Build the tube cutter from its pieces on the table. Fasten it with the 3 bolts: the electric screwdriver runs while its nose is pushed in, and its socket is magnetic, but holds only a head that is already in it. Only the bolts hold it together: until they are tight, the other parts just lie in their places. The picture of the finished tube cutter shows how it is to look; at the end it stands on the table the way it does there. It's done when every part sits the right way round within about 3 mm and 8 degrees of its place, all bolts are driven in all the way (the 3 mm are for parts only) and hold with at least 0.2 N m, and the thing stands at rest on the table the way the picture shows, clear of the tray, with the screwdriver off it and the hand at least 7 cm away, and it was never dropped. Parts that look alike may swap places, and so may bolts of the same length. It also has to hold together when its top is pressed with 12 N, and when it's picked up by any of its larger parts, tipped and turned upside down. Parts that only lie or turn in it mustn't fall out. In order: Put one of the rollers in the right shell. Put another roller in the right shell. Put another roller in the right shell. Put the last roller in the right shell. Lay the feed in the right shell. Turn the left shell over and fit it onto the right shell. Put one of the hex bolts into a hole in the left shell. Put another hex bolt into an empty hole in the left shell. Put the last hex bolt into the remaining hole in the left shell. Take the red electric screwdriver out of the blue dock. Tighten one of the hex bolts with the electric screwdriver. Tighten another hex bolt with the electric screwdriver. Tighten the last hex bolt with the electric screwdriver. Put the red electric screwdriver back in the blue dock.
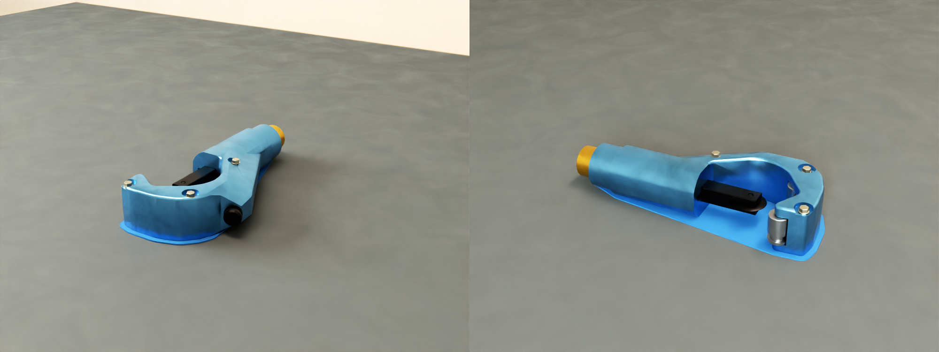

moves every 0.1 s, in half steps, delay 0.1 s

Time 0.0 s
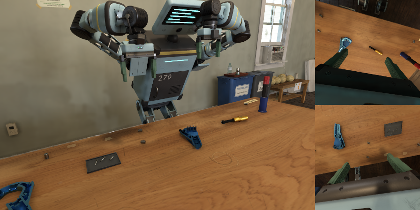C517 R480527425500600501412501453110e418470470 L562512479501600500588499547110e619480525

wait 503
B500499500
B500495500
B500490500
B500484500
B500479500
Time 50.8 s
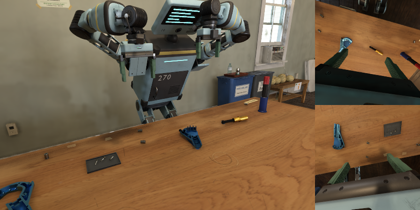C517 R479526425500600500412500453110e416470469 L561512478501600500588500547110e617480524

B500475500
B501471500
B501468500
B500466500
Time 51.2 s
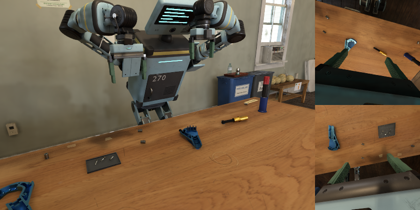C517 R469526419500600500412500453110e407470464 L551512473501600500588500547110e608480519

B500464499
B500463499
B500464500
B500466500
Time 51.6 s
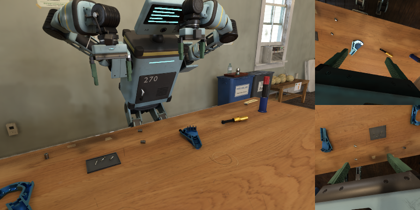C517 R456527412500600501412501453110e393470457 L537512466501600500588499547110e595480512

B501468500
B501471500
B500475500
B500480500
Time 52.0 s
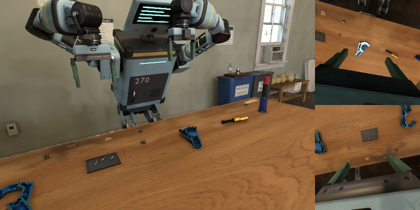C517 R443527405500600501412501453110e381470451 L525512459501600500588499547110e582480505

B500484500
B500490500
B500495500
hold
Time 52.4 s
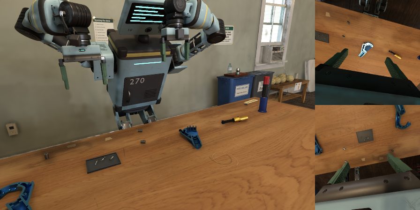C517 R437527402501600501412501453110e375470447 L519512456501600500588499547110e576480502

hold
hold
hold
hold
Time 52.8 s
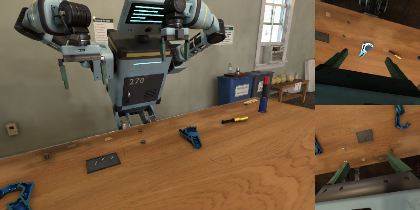C517 R437527402500600501412501453110e375470447 L519512456501600500588499547110e576480502

hold
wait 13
R496500501
R484504500501498502500
R468510503499494502500
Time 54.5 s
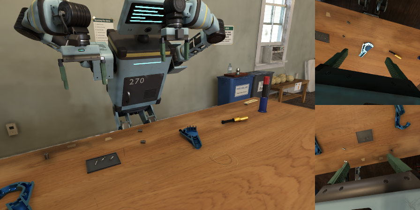C517 R437527402500600501412501453110e374470447 L519512456501600500588499547110e576480502

R450518505499490502500
R436524509501486504500e454528521
R427532514504480505500
R427542520504476505500e443548526
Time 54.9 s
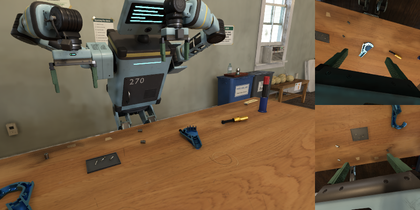C517 R428529403499600500415499448110e367475450 L519512456501600500588499547110e576480502

R431552527503472503500
R439560533505466503500e445572525
R454566535505462503500
R471568539504458501500e463584516
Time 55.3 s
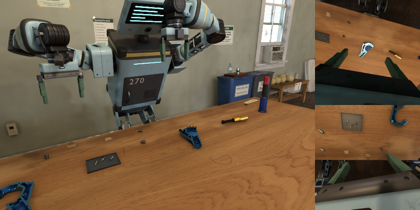C517 R412541409496600502429498430110e354488456 L519512456501600500588499547110e576480502

R490568540506454498500
R506564538503452497500
R520556534501454496500
R529550531500454494500e501576496
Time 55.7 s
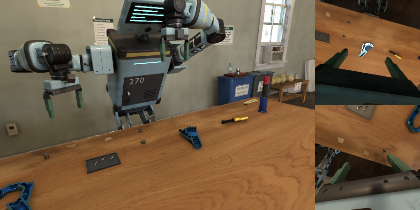C517 R409555417496600503456501410110e348508458 L519512456501600500588499547110e576480502

R533538528499458496500e508568492 Le500500500
R535528522497464497500
R531518514497472497500e512540491
R520518513499482498500
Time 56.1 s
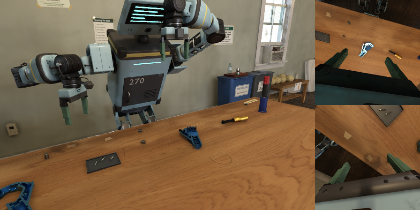C517 R416563422498600501486501401110e349522457 L519511456501600499588500547110e575479502

R512506505499490498500
hold
hold
hold
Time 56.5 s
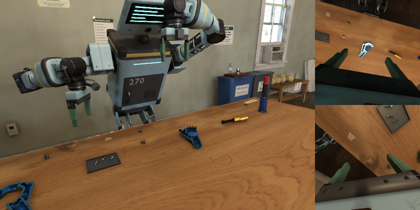C517 R419566424500600501496501400110e350527456 L519512456501600500588499547110e576480502

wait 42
R503496503500500500460
R510490508500500500460
R526480513500500500460
R545466521500500500460e545540459
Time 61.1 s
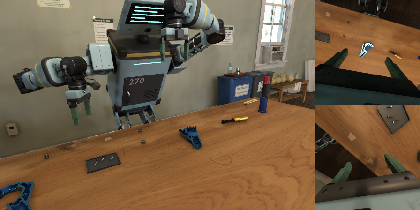C517 R420565425500600501495501400090e351528455 L519512456501600500588499547110e576480502

R559460527500500500460e557528445
R567462533500500500465e564510439
R575472540e568498438
R582484542e574492438
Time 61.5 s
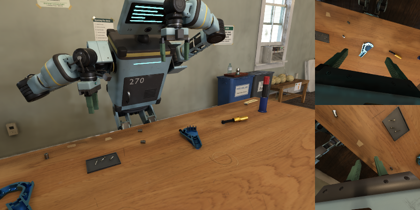C517 R431557430500600501495501400032e363534444 L519512456501600500588499547110e576480502

R584500541e576492444
R578518543e566492455
R572536543e559488465
R567554540e552490471
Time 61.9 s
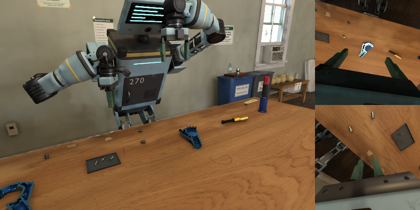C517 R449557440499600500495500400026e379533432 L519512456501600500588499547110e576480502

R566566536e551494476
R560570531e553504481
R553570527499500498500
R546568525
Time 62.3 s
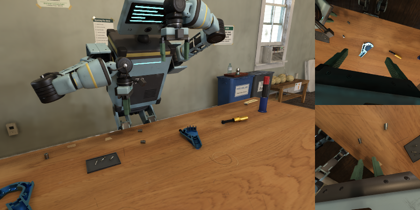C517 R463570448499600501495501400026e391532427 L519512456501600500588499547110e576480502

R537558521
R524538512
R514522506
hold
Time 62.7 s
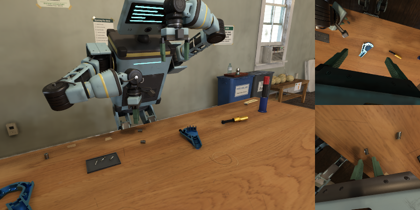C517 R470581452499600500495500400026e399539426 L519512456501600500588499547110e576480502

R502502501
hold
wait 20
R498502501
R498508501
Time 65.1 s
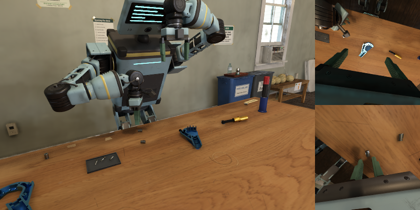C517 R472583452500600500495500400026e400540426 L519512456501600500588499547110e576480502

R498518501
R498524499
R498528499
R498532501
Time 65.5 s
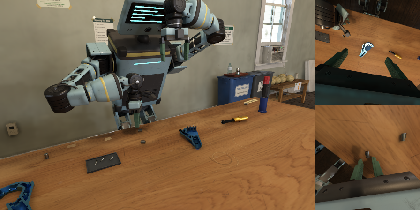C517 R471587452500600500495500400026e399542427 L519512456501600500588499547110e576480502

R498532501
R498524499
R499518498
R501512498
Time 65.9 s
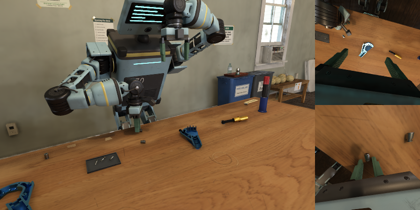C517 R471593452500600500495500400026e398544429 L519512456501600500588499547110e576480502

R501508498
hold
hold
R500500500
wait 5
R500500500500500500474
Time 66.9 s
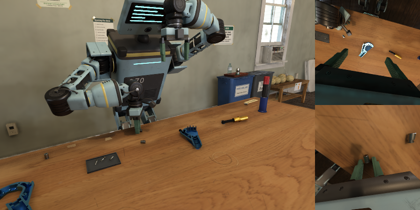C517 R471595452500600500495500400026e397545429 L519512456501600500588499547110e576480502

hold
hold
hold
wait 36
L500502500500500500460
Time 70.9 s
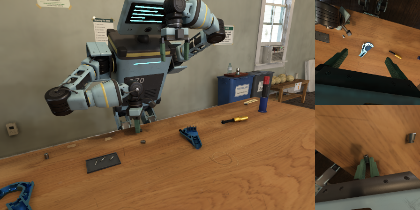C517 R471595452500600500495500400013e397545429 L519512456501600500588499547110e576480502

R500496500 L501510498499500504460
R502488501e503488495 L503520495500498508460e515506508
R508476500501500496500 L506538490500496516460e527512515
R514464498502500491500 L507556488501496525460
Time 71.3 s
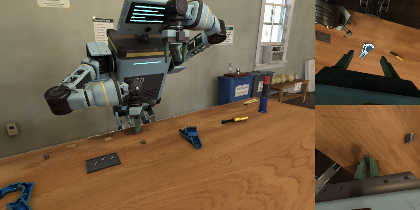C517 R471593452500600500495500400013e398544429 L519515455496600500588503548071e577481502

R532456497501498479500 L512578482501494533462
R553446496501496465500 L513588478500492537500
R573440493501496452500 L512584482499492535500
R587434491501496442500 L511572487500494529500
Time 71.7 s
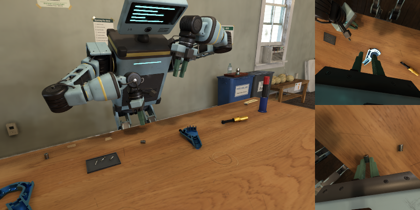C517 R480583451520598501497502400013e397541428 L521532451472596499582524552026e587494505

R592432494502494437500 L506550490499496521500
R592430496502494437500 L502530493500498515500
R592428496499496436500 L501516498
R592428496499496436500e499526511
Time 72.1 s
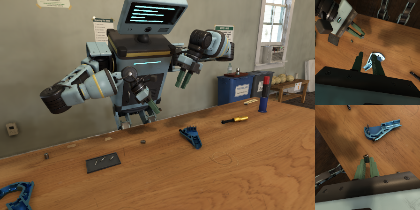C517 R500568450560580504502503400013e394543429 L522542449459591498576536554026e592507509

R581430494498496440500
R569436494500498448500
R548454495500498463500
R530472496499500475500
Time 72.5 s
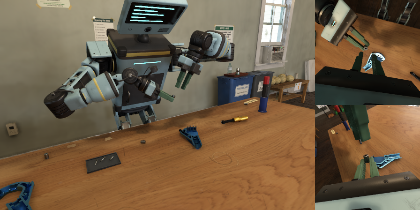C517 R516554449587550505505501400013e396549431 L523542449459591498576536554026e593507509

R514488498499500488500
hold
hold
hold
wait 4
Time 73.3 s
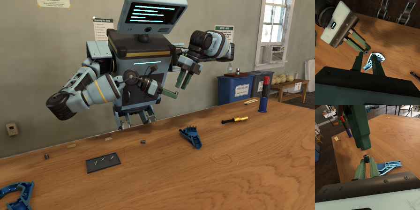C517 R518551448590543505506500400013e397551432 L523542449459591498576536554026e593507509

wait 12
L498500499
L497502497
L495506497499500502500
L493510496
L492514494
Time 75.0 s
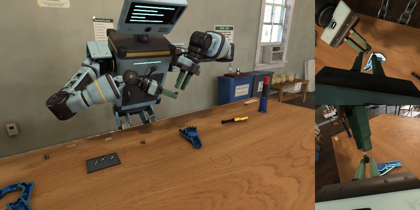C517 R518551448590543505506500400013e397551432 L522543449458591498576537554026e593508509

L490518494498498501500
L491518496
L493514498
L493510498
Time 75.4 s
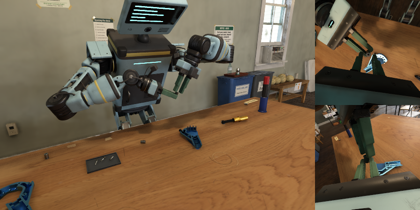C517 R518551448590543505506500400013e397551432 L520546448457590497575537554026e592510508

L496506499
L496504501
L498502501
hold
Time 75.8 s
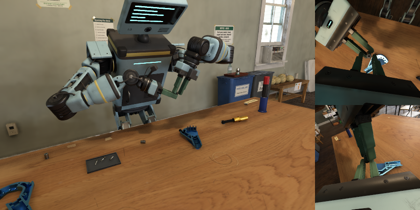C517 R518551448590543505506500400013e397551432 L519548447457590497575537554026e592510507

L500500500500500500474
hold
hold
L498498499
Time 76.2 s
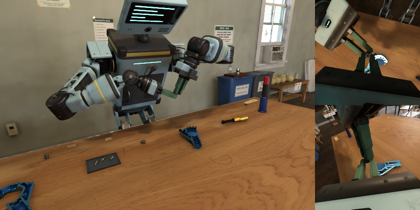C517 R518551448590543505505500400013e396551432 L519548448458591497575537554013e592511507

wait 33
R502500501500500500515
R502500501500500500513
hold
R501502502
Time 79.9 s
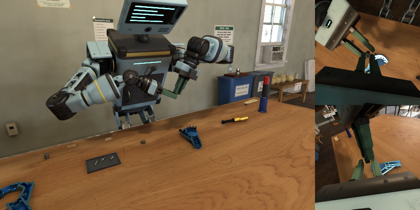C517 R518551448590543505505500400026e397551432 L519548447458590497575537554013e591510507

hold
R496500499
R491496498
R483492498
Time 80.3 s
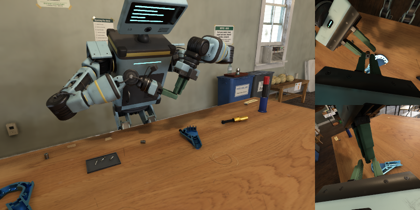C517 R518551448590543505505500400026e396551432 L519548447457590497575537554013e591511507

R475490499
R464492495501500504500 L504506499501498498500
R458500491503500510500 L508514500503496495500
R454516482502502524500 L516532500505490488500
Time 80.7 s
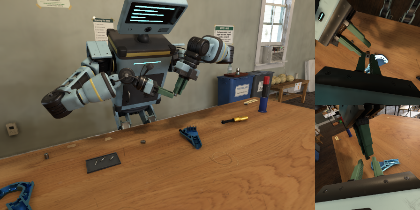C517 R513549448590544505505500400026e391548433 L519548447458591497575537555013e591511507

R451536472502504539500 L527552499507484481500
R449552464503504549500 L539570498508478477500
R448560460505506555500 L549582497509474473500
R444566455504508559500 L549584497508474469500
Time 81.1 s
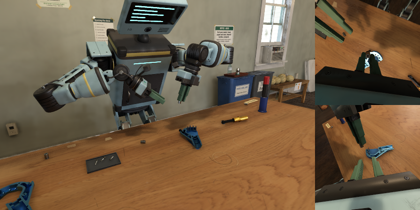C517 R504555443579561504503503400026e387541431 L523556447467595498573527563013e591512507

R441572452502508562500 L543580499506474469500
R437572451503508563500e532478481 L539568498505476474500
R433568454500510562500 L537554498504480478500
R440560456499510556500 L529540498502484483500
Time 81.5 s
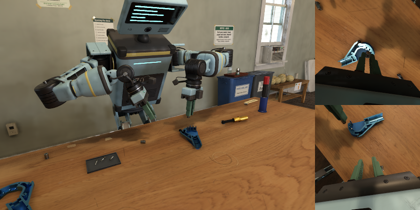C517 R489571432540591503495505400026e392536428 L534575447491600499562506579013e590515505

R453550463499508548500 L518528499501490489500
R465536472500506537500 L508514500500496494500
R476524482499504525500
R487514491499502513500 L500500500
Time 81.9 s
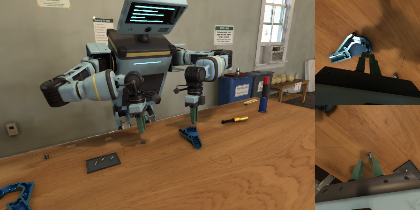C517 R479582424506600501487502401026e399535425 L539582447500600500555500583013e589516504

R495506497499500504500 L500500500
R500500500
hold
hold
